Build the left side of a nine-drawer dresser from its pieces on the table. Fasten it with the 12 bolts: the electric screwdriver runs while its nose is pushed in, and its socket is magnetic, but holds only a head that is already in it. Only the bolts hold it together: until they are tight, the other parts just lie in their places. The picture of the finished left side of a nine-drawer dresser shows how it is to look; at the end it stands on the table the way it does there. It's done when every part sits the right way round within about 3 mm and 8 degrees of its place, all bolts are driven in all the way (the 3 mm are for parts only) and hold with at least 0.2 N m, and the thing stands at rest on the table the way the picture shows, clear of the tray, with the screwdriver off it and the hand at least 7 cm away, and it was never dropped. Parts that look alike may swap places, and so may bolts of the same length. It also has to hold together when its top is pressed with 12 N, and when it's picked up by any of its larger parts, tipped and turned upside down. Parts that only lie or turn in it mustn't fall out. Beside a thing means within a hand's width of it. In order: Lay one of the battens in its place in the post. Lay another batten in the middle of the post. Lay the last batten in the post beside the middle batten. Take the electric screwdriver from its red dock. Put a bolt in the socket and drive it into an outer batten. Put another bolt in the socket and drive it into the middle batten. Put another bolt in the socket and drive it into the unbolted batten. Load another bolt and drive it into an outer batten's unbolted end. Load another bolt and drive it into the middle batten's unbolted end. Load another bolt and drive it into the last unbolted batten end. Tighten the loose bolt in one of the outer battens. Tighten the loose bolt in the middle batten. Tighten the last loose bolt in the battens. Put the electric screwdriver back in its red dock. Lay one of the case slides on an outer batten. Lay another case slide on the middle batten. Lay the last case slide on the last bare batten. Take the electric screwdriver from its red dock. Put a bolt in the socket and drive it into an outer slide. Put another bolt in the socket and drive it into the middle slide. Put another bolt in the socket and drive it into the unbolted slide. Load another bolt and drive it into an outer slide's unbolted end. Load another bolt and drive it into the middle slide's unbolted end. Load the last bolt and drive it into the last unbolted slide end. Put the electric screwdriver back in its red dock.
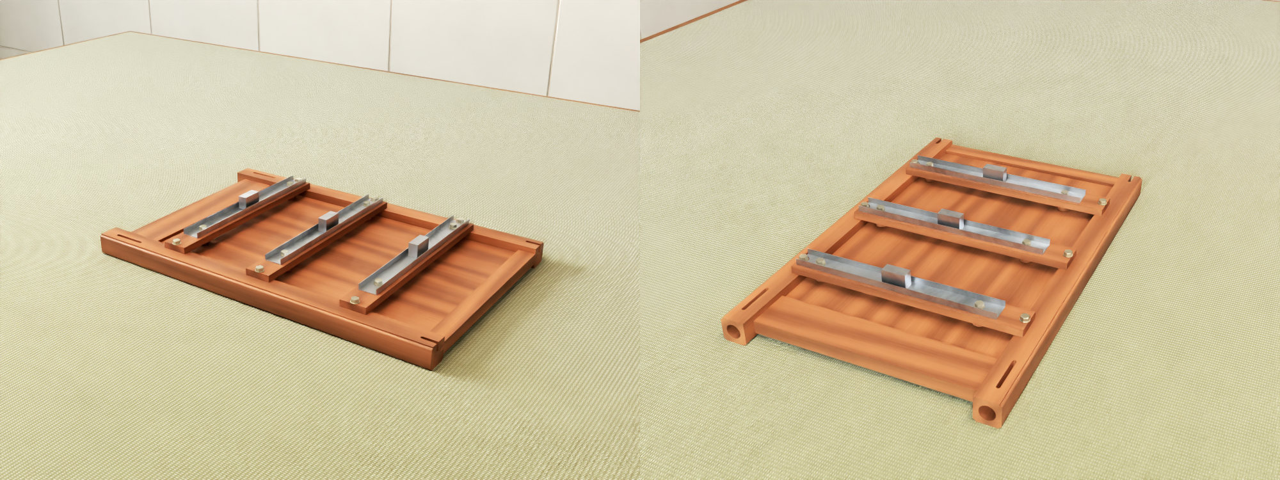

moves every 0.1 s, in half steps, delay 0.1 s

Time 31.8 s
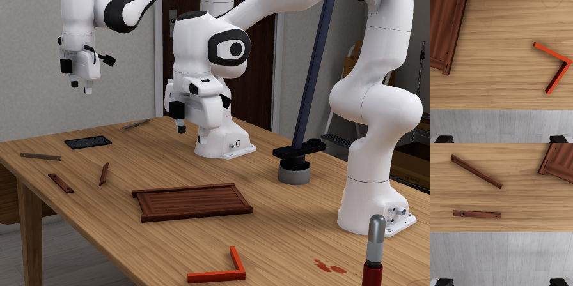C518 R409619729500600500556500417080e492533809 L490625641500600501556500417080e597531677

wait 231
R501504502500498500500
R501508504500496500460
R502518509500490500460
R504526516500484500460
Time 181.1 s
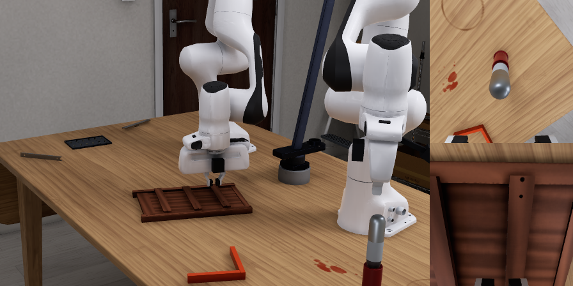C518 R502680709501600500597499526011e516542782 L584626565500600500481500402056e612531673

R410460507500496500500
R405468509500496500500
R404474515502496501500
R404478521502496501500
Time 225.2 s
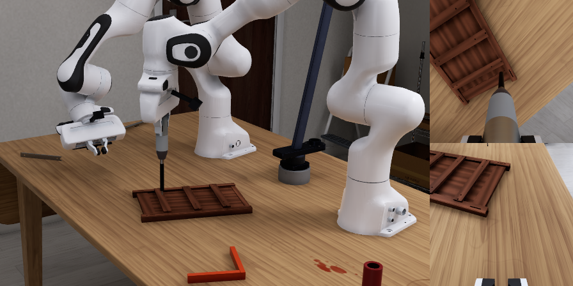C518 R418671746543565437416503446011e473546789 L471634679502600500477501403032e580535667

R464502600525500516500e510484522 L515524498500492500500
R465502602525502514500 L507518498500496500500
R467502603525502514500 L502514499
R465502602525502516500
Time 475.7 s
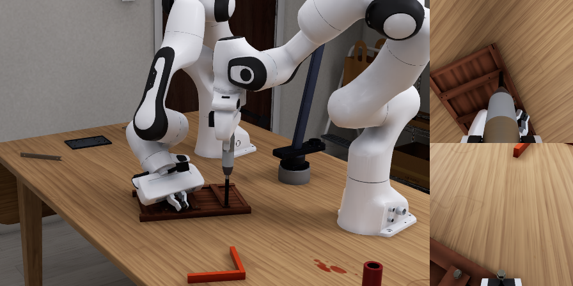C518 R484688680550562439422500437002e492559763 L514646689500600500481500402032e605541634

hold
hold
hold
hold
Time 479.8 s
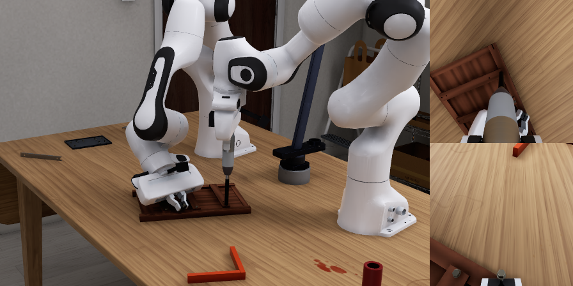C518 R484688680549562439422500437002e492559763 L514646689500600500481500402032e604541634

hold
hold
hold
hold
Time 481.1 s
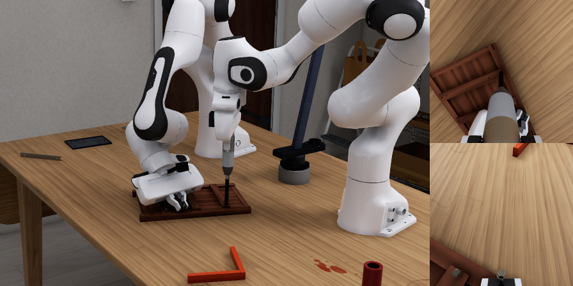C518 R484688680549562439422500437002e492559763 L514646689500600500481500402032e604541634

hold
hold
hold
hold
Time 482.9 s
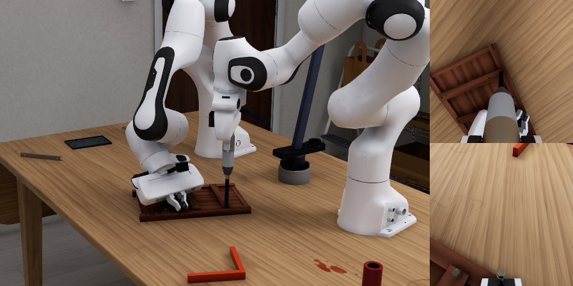C518 R484688680549562439422500437002e492559763 L514646689500600500481500402032e604541634

hold
hold
hold
hold
hold
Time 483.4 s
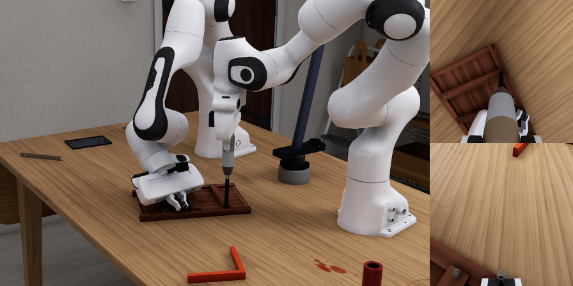C518 R484688680549562439422500437002e492559763 L514646689500600500481500402032e604541634

hold
hold
hold
hold
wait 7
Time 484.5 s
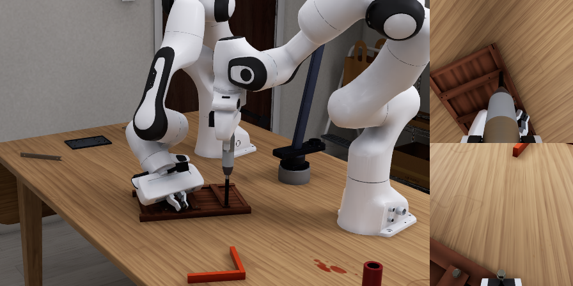C518 R484688680549562439422500437002e492559763 L514646689500600500481500402032e604541634

hold
hold
hold
hold
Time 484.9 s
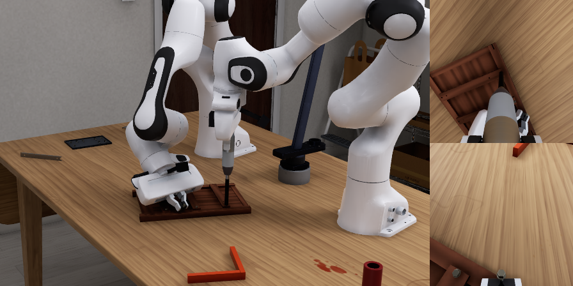C518 R484688680549562439422500437002e492559763 L514646689500600500481500402032e604541634

hold
hold
hold
hold
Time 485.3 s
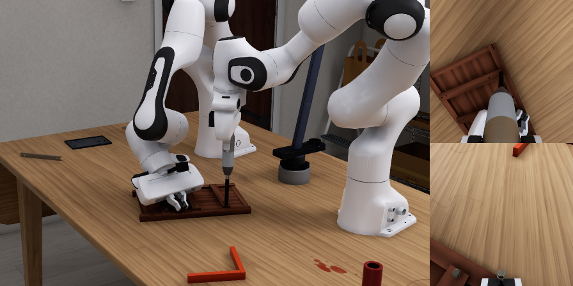C518 R484688680549562439422500437002e492559763 L514646689500600500481500402032e604541634

hold
hold
hold
hold
hold
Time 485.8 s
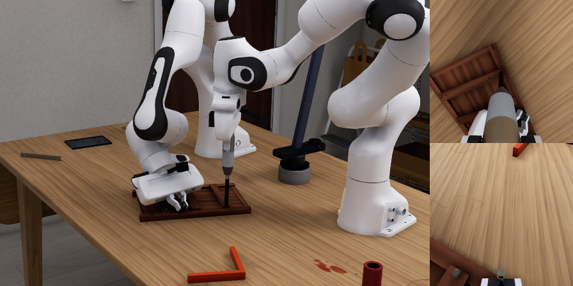C518 R484688680549562439422500437002e492559763 L514646689500600500481500402032e604541634

hold
hold
hold
hold
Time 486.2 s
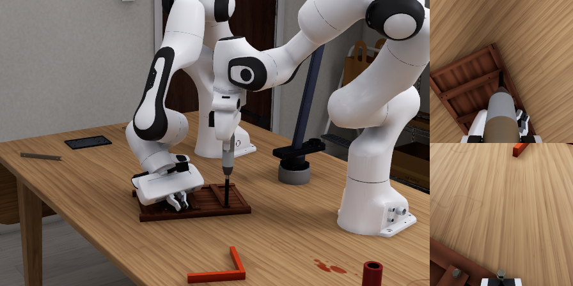C518 R484688680549562439422500437002e492559763 L514646689500600500481500402032e604541634

hold
hold
hold
hold
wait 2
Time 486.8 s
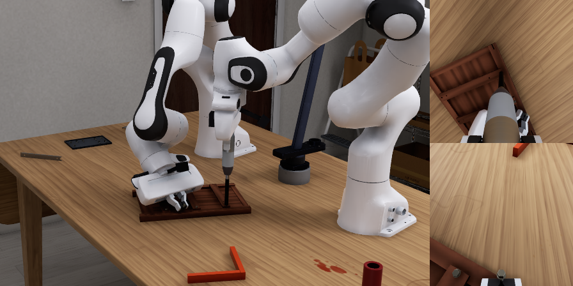C518 R484688680549562439422500437002e492559763 L514646689500600500481500402032e604541634

hold
hold
hold
hold
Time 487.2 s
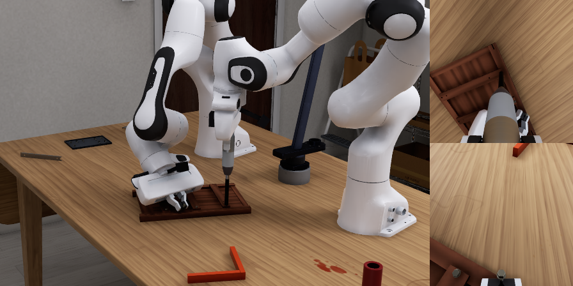C518 R484688680549562439422500437002e492559763 L514646689500600500481500402032e604541634

hold
hold
hold
hold
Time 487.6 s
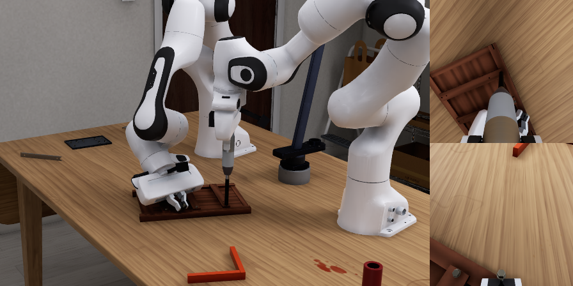C518 R484688680549562439422500437002e492559763 L514646689500600500481500402032e604541634

hold
hold
hold
hold
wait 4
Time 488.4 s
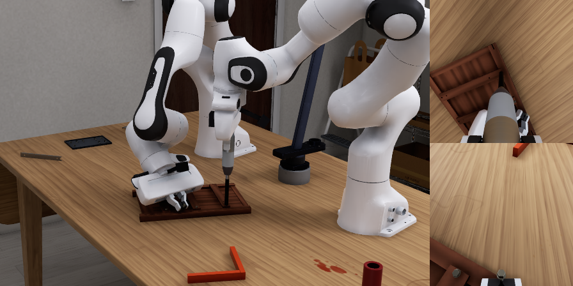C518 R484688680549562439422500437002e492559763 L514646689500600500481500402032e604541634

hold
hold
hold
hold
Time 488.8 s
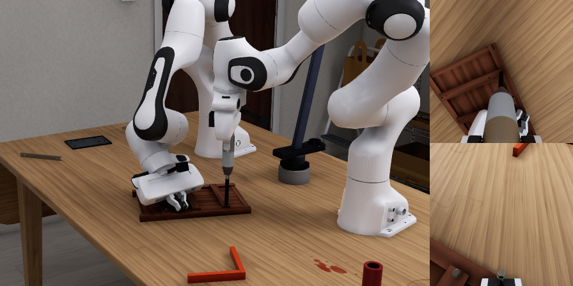C518 R484688680549562439422500437002e492559763 L514646689500600500481500402032e604541634

hold
hold
hold
hold
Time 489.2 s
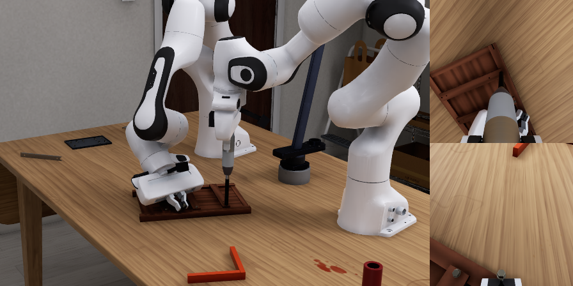C518 R484688680549562439422500437002e492559763 L514646689500600500481500402032e604541634

hold
hold
hold
R500502500
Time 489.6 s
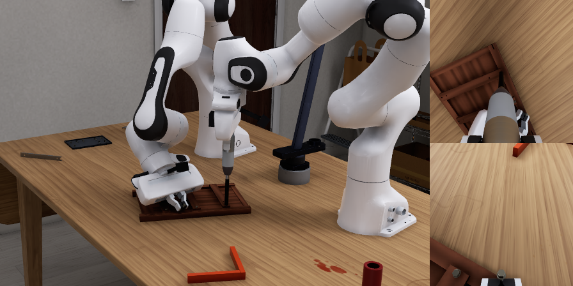C518 R484688680549562439422500437002e492559763 L514646689500600500481500402032e604541634

hold
hold
hold
R500502500
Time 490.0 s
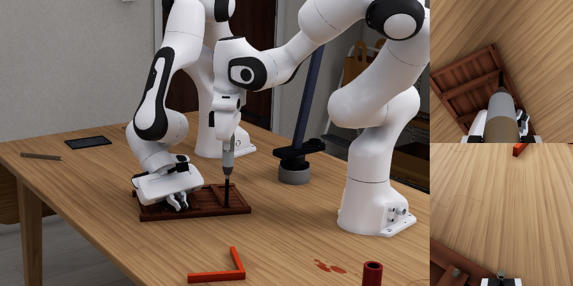C518 R484688680549562439422500437002e492559763 L514646689500600500481500402032e604541634

hold
R500500500
R503500497499498498500
R498500501500500500500
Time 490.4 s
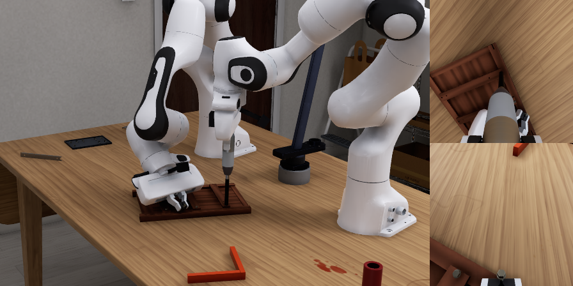C518 R484689680549563440422500437002e492559763 L514646689500600500481500402032e604541634

R500500500
hold
hold
hold
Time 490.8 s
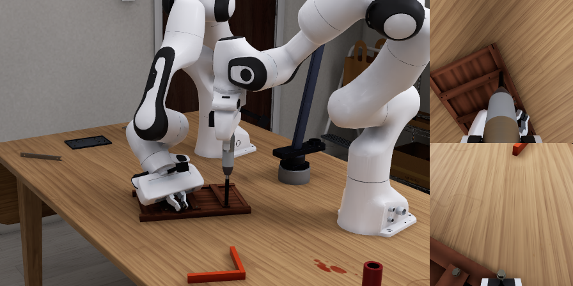C518 R484689680549563439422500437002e492559763 L514646689500600500481500402032e604541634

hold
hold
hold
hold
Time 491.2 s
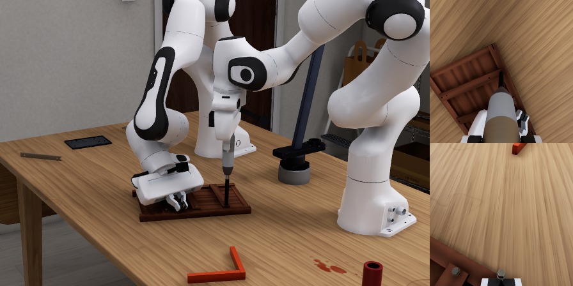C518 R484689680549563440422500437002e492559763 L514646689500600500481500402032e604541634

hold
hold
hold
hold
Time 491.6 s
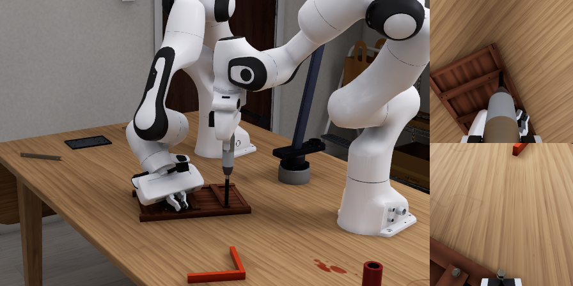C518 R484689680549563439422500437002e492559763 L514646689500600500481500402032e604541634

hold
hold
hold
hold
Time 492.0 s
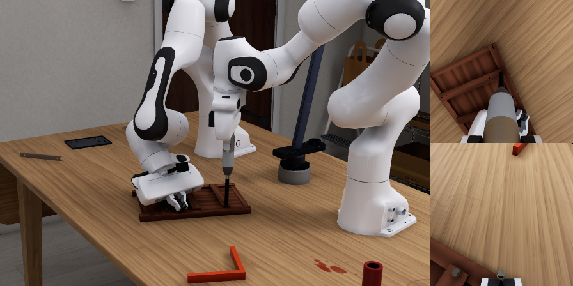C518 R484689680549563439422500437002e492559763 L514646689500600500481500402032e604541634

hold
hold
hold
hold
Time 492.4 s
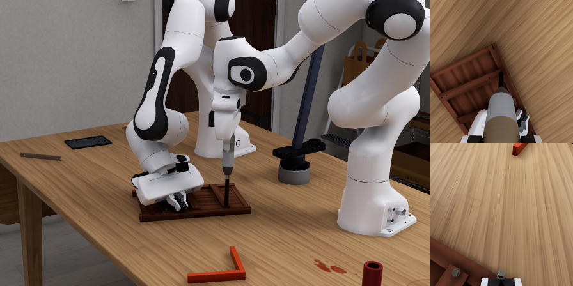C518 R484689680549563439422500437002e492559763 L514646689500600500481500402032e604541634

hold
hold
hold
hold
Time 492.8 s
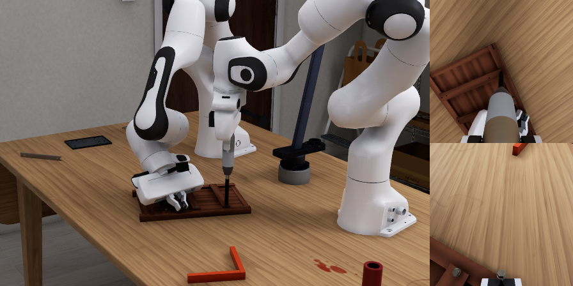C518 R484689680549563439422500437002e492559763 L514646689500600500481500402032e604541634

hold
hold
hold
hold
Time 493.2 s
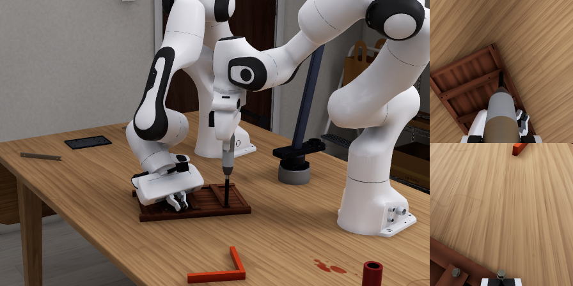C518 R484689680549563439422500437002e492559763 L514646689500600500481500402032e604541634

hold
hold
hold
hold
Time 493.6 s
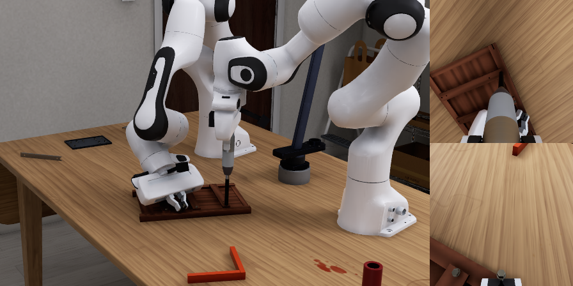C518 R484689680549563439422500437002e492559763 L514646689500600500481500402032e604541634

hold
hold
hold
hold
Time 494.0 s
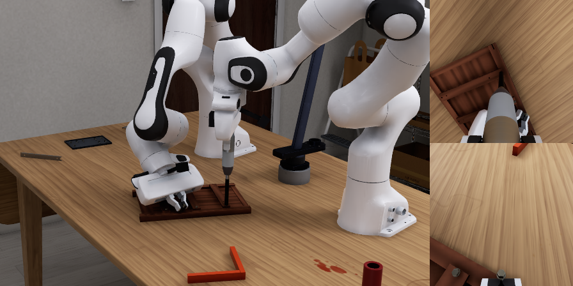C518 R484689680549563439422500437002e492559763 L514646689500600500481500402032e604541634

hold
hold
hold
hold
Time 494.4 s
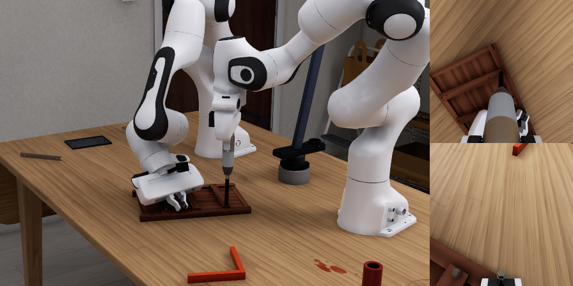C518 R484689680549563439422500437002e492559763 L514646689500600500481500402032e604541634

hold
hold
hold
hold
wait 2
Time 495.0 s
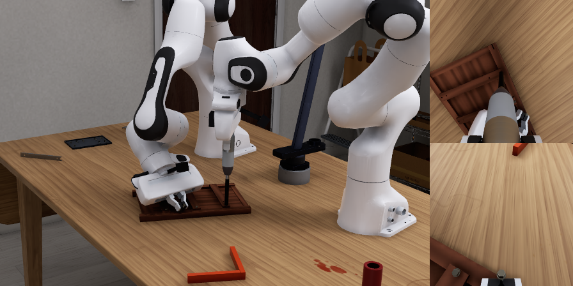C518 R484689680549563439422500437002e492559763 L514646689500600500481500402032e604541634

hold
hold
hold
hold
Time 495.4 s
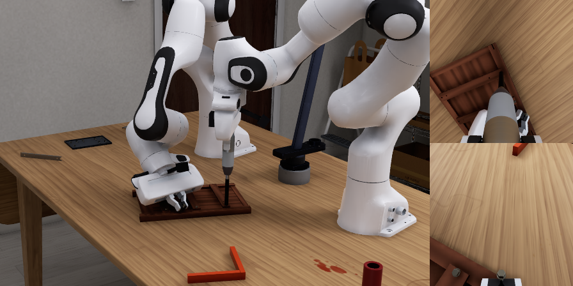C518 R484689680549563439422500437002e492559763 L514646689500600500481500402032e604541634

hold
hold
hold
hold
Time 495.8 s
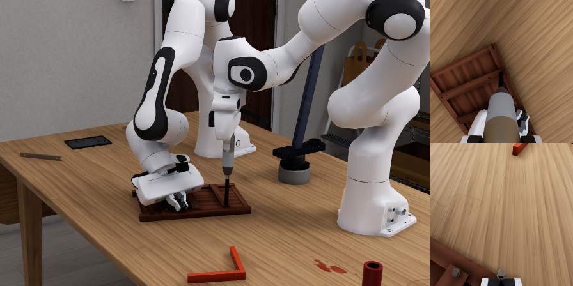C518 R484689680549563439422500437002e492559763 L514646689500600500481500402032e604541634

hold
hold
hold
hold
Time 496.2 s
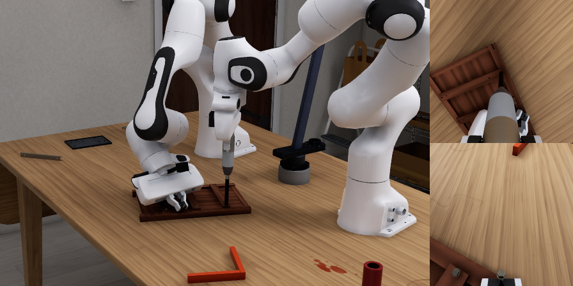C518 R484689680549563439422500437002e492559763 L514646689500600500481500402032e604541634

hold
hold
hold
hold
